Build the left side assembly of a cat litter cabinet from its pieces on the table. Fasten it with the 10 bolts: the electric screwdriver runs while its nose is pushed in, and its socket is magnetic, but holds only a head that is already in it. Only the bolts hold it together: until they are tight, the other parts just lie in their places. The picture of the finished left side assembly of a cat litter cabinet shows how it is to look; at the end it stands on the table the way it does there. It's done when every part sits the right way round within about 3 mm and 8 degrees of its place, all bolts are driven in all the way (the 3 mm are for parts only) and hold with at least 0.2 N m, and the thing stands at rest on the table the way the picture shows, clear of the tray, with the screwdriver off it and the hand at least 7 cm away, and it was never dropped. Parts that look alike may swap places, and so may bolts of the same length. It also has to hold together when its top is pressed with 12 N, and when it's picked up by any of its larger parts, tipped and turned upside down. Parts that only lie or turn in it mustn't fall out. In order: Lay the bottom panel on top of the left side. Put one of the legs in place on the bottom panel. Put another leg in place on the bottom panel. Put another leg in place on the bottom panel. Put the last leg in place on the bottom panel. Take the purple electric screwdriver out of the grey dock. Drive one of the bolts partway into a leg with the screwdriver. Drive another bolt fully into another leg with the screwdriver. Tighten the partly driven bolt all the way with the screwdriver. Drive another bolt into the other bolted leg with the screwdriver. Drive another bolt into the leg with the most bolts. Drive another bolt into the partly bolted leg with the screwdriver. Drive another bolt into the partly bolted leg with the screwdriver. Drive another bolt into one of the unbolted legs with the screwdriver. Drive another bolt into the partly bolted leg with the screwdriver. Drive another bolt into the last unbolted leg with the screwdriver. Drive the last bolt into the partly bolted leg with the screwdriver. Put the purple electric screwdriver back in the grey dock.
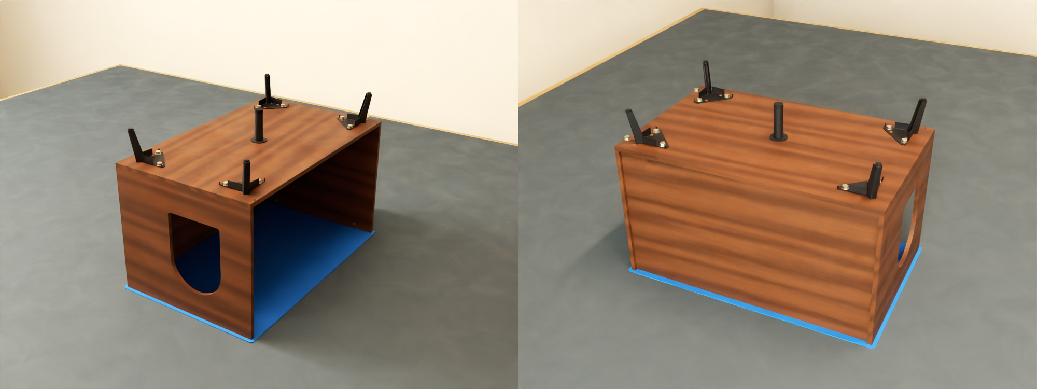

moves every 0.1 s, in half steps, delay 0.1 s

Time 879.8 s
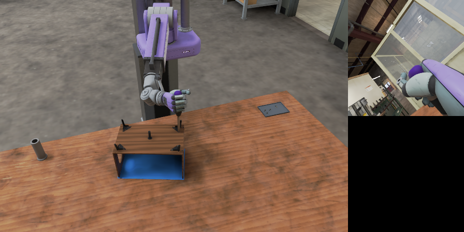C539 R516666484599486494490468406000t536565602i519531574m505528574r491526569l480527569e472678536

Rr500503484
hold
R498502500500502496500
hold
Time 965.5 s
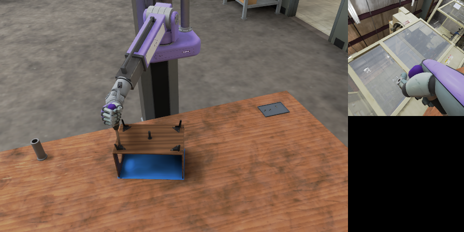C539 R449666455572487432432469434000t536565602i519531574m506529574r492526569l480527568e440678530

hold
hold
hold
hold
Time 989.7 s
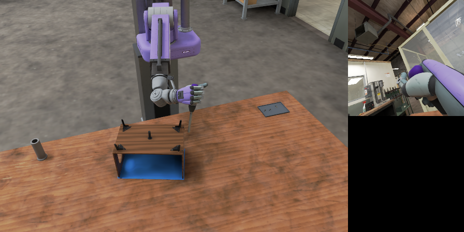C539 R538671502598508516517439423000t536566601i519532573m506529574r492526569l480527568e483680538

R588522541507472520500m499500498
R591524543509472520500
R591524543509474520500t498503499
R589526545507474522500
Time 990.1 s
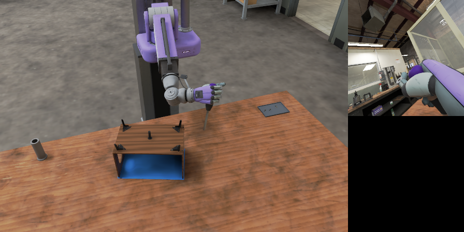C539 R557677511592518536539447425000t536566601i519532573m505529574r492526569l480527568e496678537

R587526549507474522500r499503484
R587528551507474522500
R587528551507476522500i500499493m501500498
R589530555507476522500
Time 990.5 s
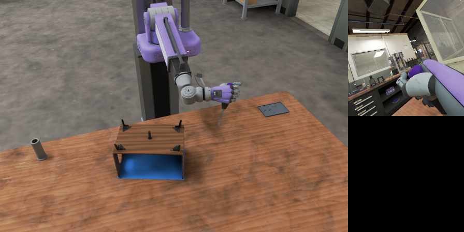C539 R575684522580527553559458431000t536565602i519532573m505529574r491526569l480527568e511678537

R585530557507476522500
R583532557505476524500i501499493l503501485
R581532558505476524500t498503498
R577530560503478524500m500500499
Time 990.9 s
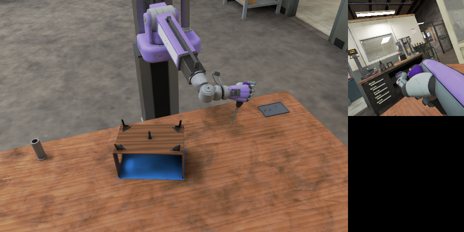C539 R593691535565535567576472441000t536565602i519532573m506529574r491526569l480527568e528678538

R574530562503478524500
R574532564503478524500
R574536564503478524500t498503499r500503485
R574536566503478524500
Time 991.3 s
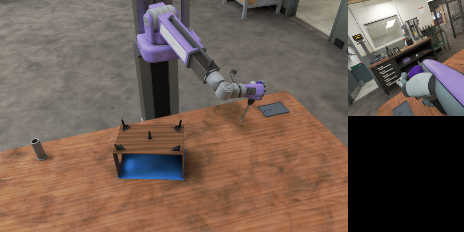C539 R608699548547541578588488453000t536566601i519532573m506529574r491526569l480527568e546678541

R572534568501478524500
R572532570501480524500
R572534572499480524500
R570536572499480524500i501498493
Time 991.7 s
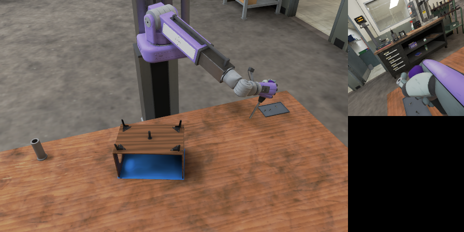C539 R621706561530545584594502466000t536565602i519532573m506529574r492526569l480527568e560680545

R570536574499480524500
R568536576499482524500
R569536578499482522500
R567536582497482522500
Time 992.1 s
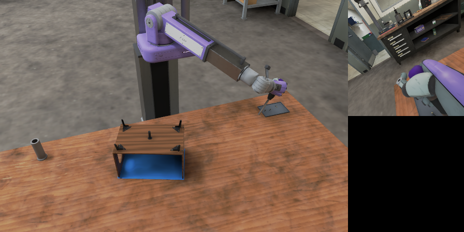C539 R637716579508547588596520481000t536565602i519531573m506529574r492526569l480527568e585683554

R565536584497482522500
R561536585497484522500l502500485
R557536585495484522500
R551534581495486520500
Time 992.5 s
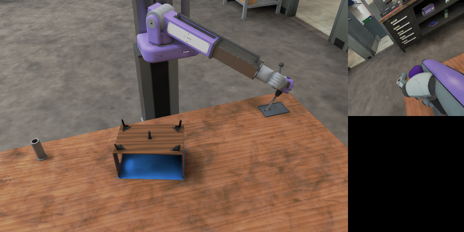C539 R649724597489547587593535493000t536565602i519531574m506529574r492526569l480527568e606687566

R542532576495488516500
R534530564495490514500
R525530551495492510500
R516530531496494506500r500503484
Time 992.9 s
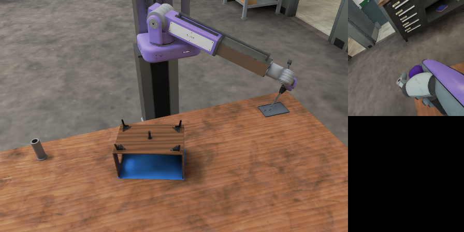C539 R656731610477547585589545499000t536565602i519531574m506529574r492526569l480527568e619690576

R505526516i502499493l503500485
R498520504498500502500
R496512498
R496504496496500500500m499499498
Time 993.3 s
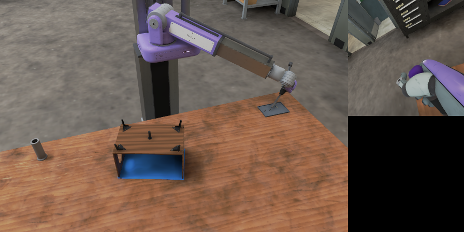C539 R657736612475547585589547500000t536565602i519531574m506529574r492526569l480527568e621695577

Ri501499493
hold
Rm500500499
hold
hold
hold
hold
Rm501500499
Rl503501485
hold
hold
hold
hold
Rm500500498
Ri500499493
hold
Rl503500485
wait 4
Rm499501499
Ri501499493
Rl502500485
hold
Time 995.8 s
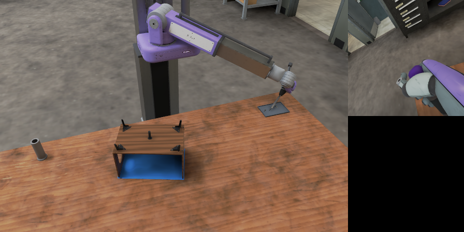C539 R657737612475548584589546500000t536565602i519531573m505529574r492526569l480527568e621695577

R496498500
R494498498
R492498496498498500500m501500498
R492498494
R492498494i502500493m501499498l503500485
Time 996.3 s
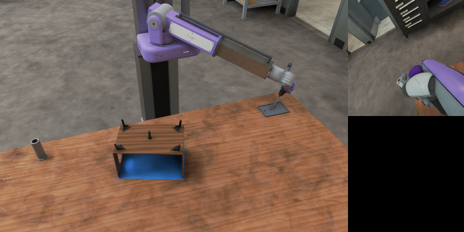C539 R656737611474548584589546501000t536565602i519531573m506529574r492526569l480527568e620695577

R492498494
R494496494
R496496492i501499493
R497496490498502498500
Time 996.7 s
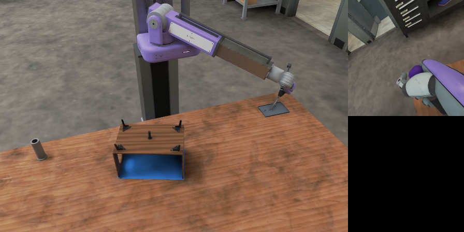C539 R655737610474548584589546501000t536565602i519532573m506529574r492526569l480527568e619695576

R497498488498504498500
R497498486498506500500
R497498480500506500500
R499496476500508500500m499500499
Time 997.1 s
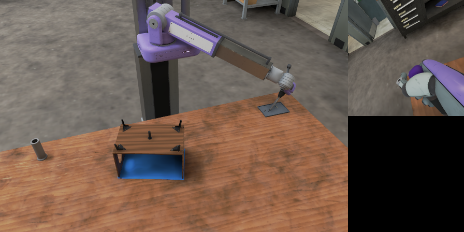C539 R655737607477548584589546498000t536565602i519532574m506529574r492526569l480527568e618695574

R499496474498508500500
R497498476498508500500l503501485
R497498476500506500500
R495496476500506500500
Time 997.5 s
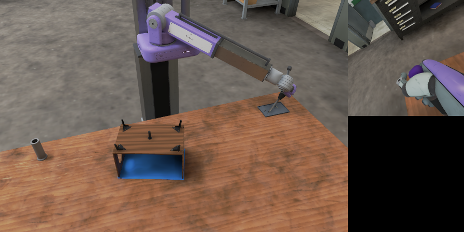C539 R655737602482548586588546493000t536565602i519532574m505529574r492526569l480527568e616695570

R493496476498506498500
R493498476498506498500
R495498476500506500500m501500499
R493496480500504500500i501498493
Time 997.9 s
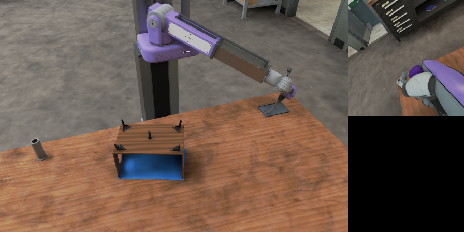C539 R654737597485548586588546489000t536565602i519532574m505529574r492526569l480527568e613695566

R487496491500498500500
R482496503498492500500
R475496513498484500500t499503498
R469496518500480500500
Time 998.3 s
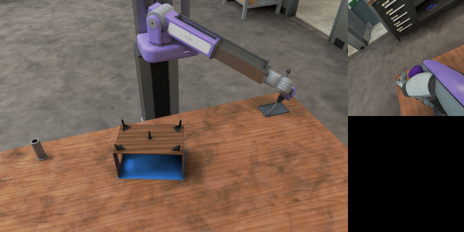C539 R651737597481549585588546493000t536565602i519531574m506529574r492526569l480527568e613695566

R461498522500476500500
R459498522500474500500
R463498518500478500500l502500485
R473498512500484500500i500499493
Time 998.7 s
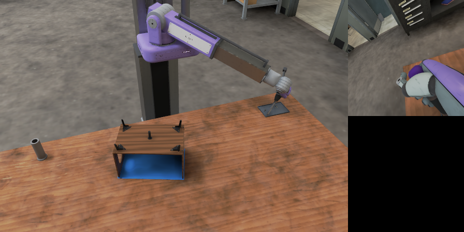C539 R643737601467549581589546509000t537565601i519531574m506529574r492526569l480527568e613695567

R484498505500492502500
R492498502500496502500m499500499
R496498500
R496498500
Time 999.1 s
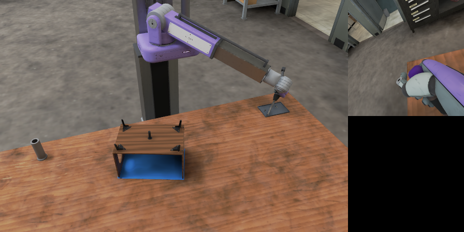C539 R641737602462548579588546514000t537565601i519531574m505529574r492526569l480527568e613695567

hold
Ri501499493
Rt498503499l503500485
hold
Rm501500498
hold
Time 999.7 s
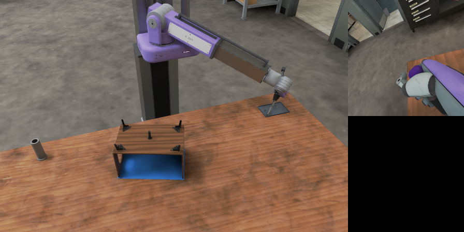C539 R641737602462548579588546514000t536565602i519531574m506529574r492526569l480527568e613695567

hold
hold
Rr500503485
hold
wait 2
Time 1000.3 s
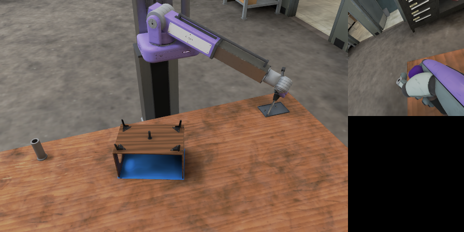C539 R641737602462548579588546514000t536565602i519531574m506529574r492526569l480527568e613695567

Rt497503498
hold
hold
hold
Rt498503498m499500499
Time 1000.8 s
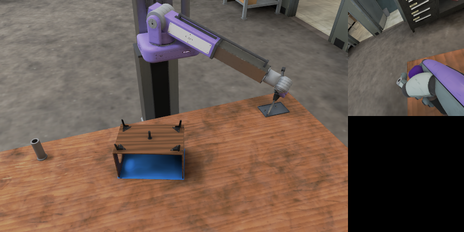C539 R641737602462548579588546514000t536565602i519531574m506529574r492526569l480527568e613695567

hold
Rl503501485
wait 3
Rm501500499
hold
R492496502500500500500
R486496507500496500500l503500485
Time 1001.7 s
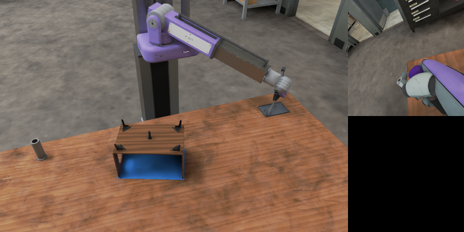C539 R641737602462548579588546514000t536566601i519531574m506529574r492526569l480527568e613695568

R486496505500496498500r499503484
Rt499503499
R496500498498500500500m500500498
R498502498496500502500
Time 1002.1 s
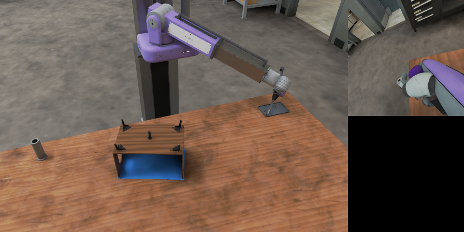C539 R639737602460548578587546516000t536565601i519531574m506529574r491526569l480527568e612695568

R498504500494500502500l502500485
R498506500494502502500
R500508502494502502500
R500510502492502504500
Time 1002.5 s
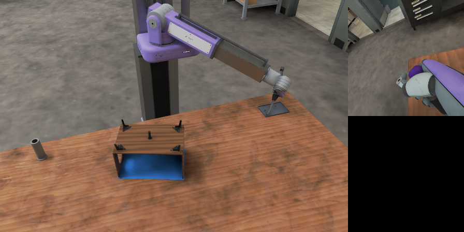C539 R639739603459550576586548515000t536565602i519531574m506529574r491526569l480527568e613695569

hold
R498498500
Rr500503485l503501485
hold
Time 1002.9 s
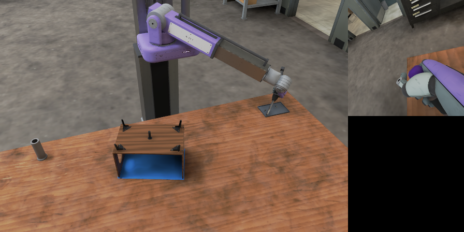C539 R640740603458551575586550514000t536565602i519531574m506529574r491526569l480527568e613695570

Rm499500499
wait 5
Rm501500499l503500485
hold
hold
R500494502
R500492502t498504498i502499493
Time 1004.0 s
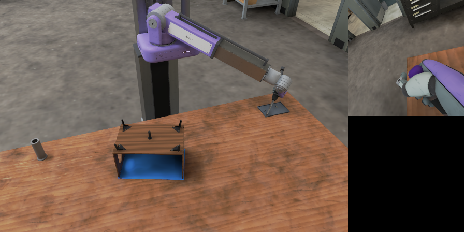C539 R640740603458551575586550513000t536565602i519531574m506529574r492526569l480527568e614695570

R500490502
R498488502
R498474500504500496500
R498462496510500493500m500499498
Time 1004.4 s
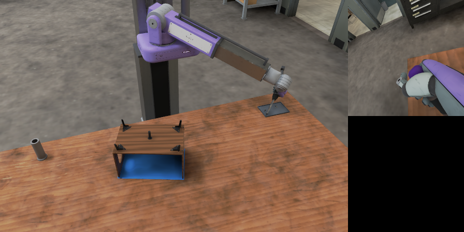C539 R640738603459551576586550513000t536565602i519531574m506529574r492526569l480527568e613693570

R496456492512500491500i501499493
R494460492512500491500
R494474496r500503484l502500485
R496488498
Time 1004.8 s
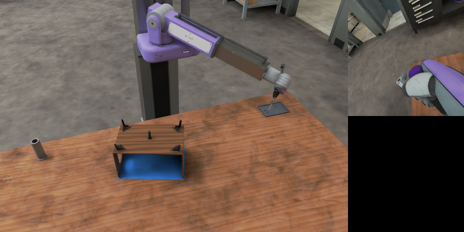C539 R639730602462546580588543518000t536565602i519531574m506528574r492526569l480527568e611690567

R498496500500500500500
Rm500500499
Ri500500493
hold
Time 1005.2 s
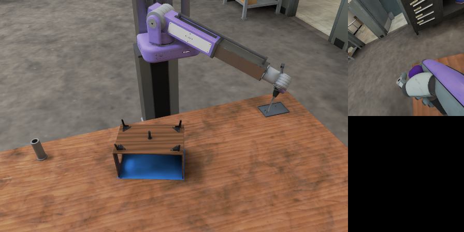C539 R639730602462546580589543518000t536565602i519532573m506528574r492526569l480527568e611690567

Rl503500485
hold
Ri501499493
Rt497503498m499501499
hold
hold
Rt498503499
hold
hold
Rm501500498
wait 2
Rt498503498
Ri501498493m500499498
hold
Rl503501485
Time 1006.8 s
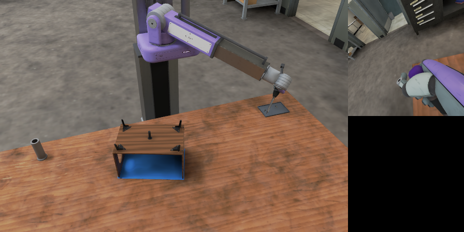C539 R639730602462546580588543518000t536565602i519531573m506529574r492526569l480527568e611690567

hold
Rm500500499
hold
hold
Rt499503498
Rl503500485
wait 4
Rt498503499
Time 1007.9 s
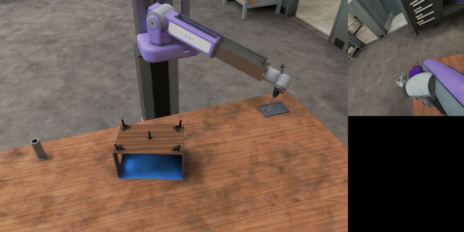C539 R639730602462546580588543518000t536565602i519531573m506529574r492526569l480527568e611690567

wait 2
Rl502500485
Ri502499494
hold
R498494500
R498484500
R498472498i501499493l503500485
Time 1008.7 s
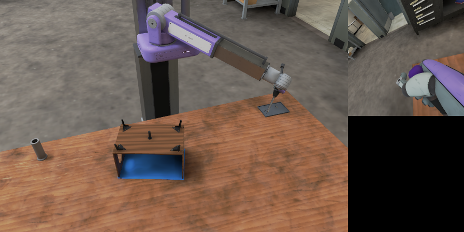C539 R639729602462546580589543518000t536565602i520531574m506529574r492526569l480527568e611690567

R493464484498504496500
R488462469498510492500
R479458449497516488500
R472456435499518486500
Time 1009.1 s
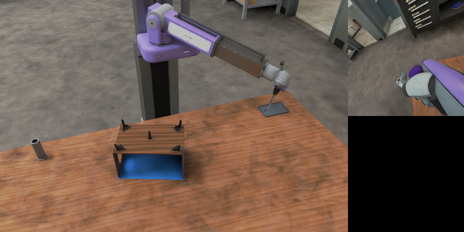C539 R638722596469548582591539512000t536565602i519531574m506529574r492526569l480527568e605683562

R465454420499522484500
R461454412499524482500
R457454410497526480500i500499493
R455456412497526480500
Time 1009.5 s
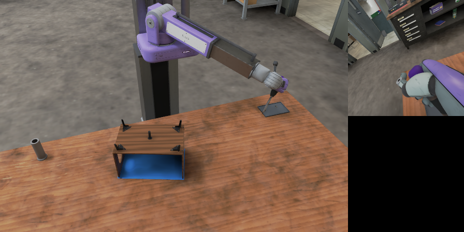C539 R631713579489551586596527496000t536565602i519531574m506529574r492526569l480527568e589678551

R453456412497528480500
R451458417497526482500
R449456421497526482500
R447454421495528480500t498504498
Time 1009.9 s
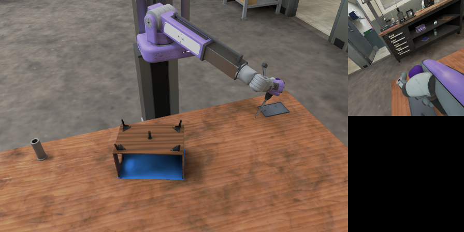C539 R622705561513551585596513477000t536565602i519531574m506529574r492526569l480527568e571673541

R443456421495528480500m500501499
R441458421497528482500
R441462421497528482500i501499493l503501485
R437462421495528482500
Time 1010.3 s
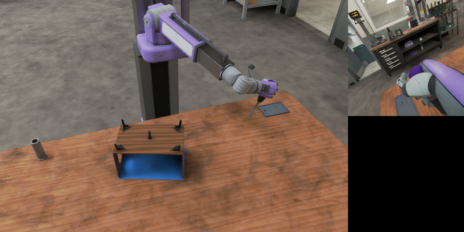C539 R612696544537550579591499458000t536565602i519531574m506529574r492526569l480527568e553670535

R438464423495528482500
R438464425495528482500m500500498
R436464427497528482500
R432462428495528482500
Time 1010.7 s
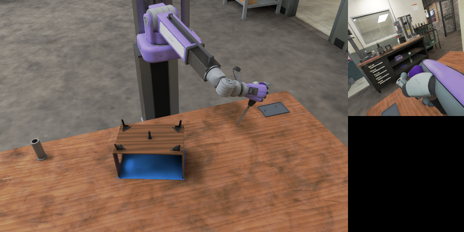C539 R600689527558546568580487441000t536565602i519531573m506529574r492526569l480527568e536669531

R428462430495528482500m500499499
R426462434495528482500l503500485
R424466438497528484500
R422468438495530484500
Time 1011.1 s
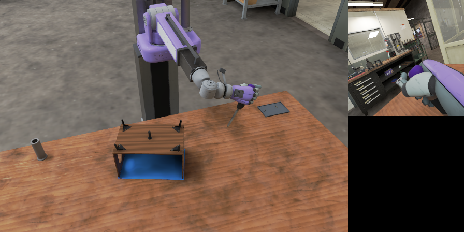C539 R586682512576539553564476427000t536565602i519531573m506529574r492526569l480527568e521668528

R423470440495530484500
R421472442495530484500
R421472442497528486500
R419472444497528486500
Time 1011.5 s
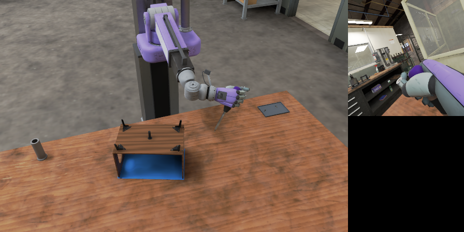C539 R570676499589530535544468416000t536565602i519531573m506529574r492526569l480527568e507668528

R417472447495530486500m500500498l502500485
R413472451495530486500
R411472451495530488500
R411472453497530488500
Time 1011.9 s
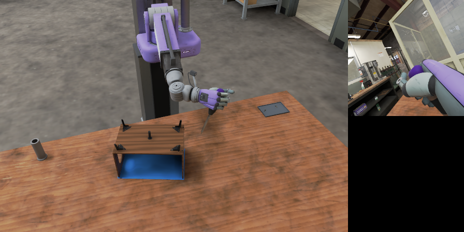C539 R553670487597522514522462410000t536565602i519531573m505529574r492526569l480527568e494668528

R409474453497530488500
R407476455497528488500i502499494
R405476457497528488500l503501485
R403476457497530488500
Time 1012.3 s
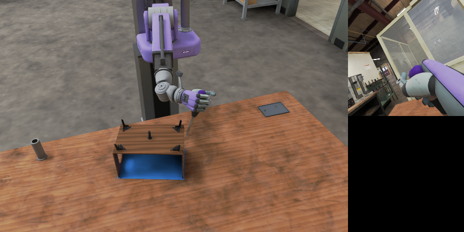C539 R533665476599513494500459409000t536565602i519531574m505529574r492526569l480527568e482668528

R406476461497530490500
R404476461497528490500
R404478461497528488500
R404482461499528488500t498503498i501499493
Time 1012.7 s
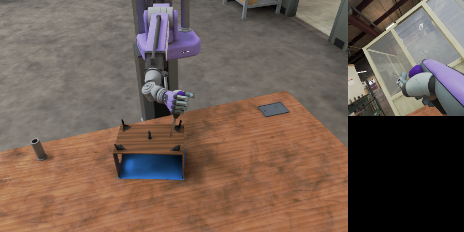C539 R513660467596505474478458412000t536565602i519531574m506529574r492526569l480527568e472668528

R404484465499528490500r499503485
R402482465499528490500
R402482467499526490500t498503498
R402484467499526490500
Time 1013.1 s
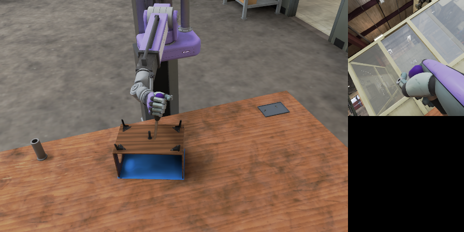C539 R492656459590497456459460418000t536565601i519531574m505529574r491526569l480527568e462667527

R400486472499526490500m500501499l503500485
R398486476499526488500
R403490479501524490500i500499493
R411494481501522490500m500500499
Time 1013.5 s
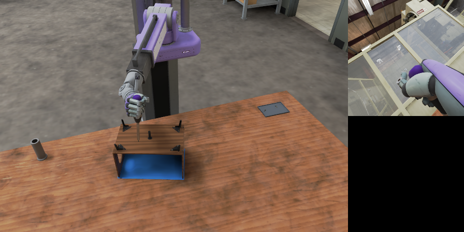C539 R474654454582491443444463426000t536566601i519531574m505529574r491526569l480527568e455668526

R421500484502520492500
R437508487502516494500
R456518492502512496500r500503485
R472524494
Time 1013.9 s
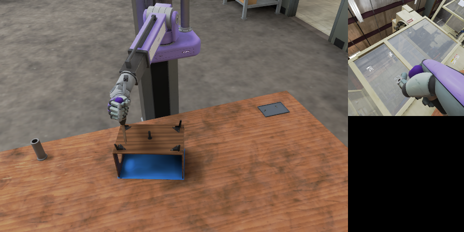C539 R457656450573487432433468434000t536566601i519531573m505529574r491526569l480527568e446670525

R486524497500504500500t498502499
R494520498500502500500
R500512500
Ri501499493m500499499
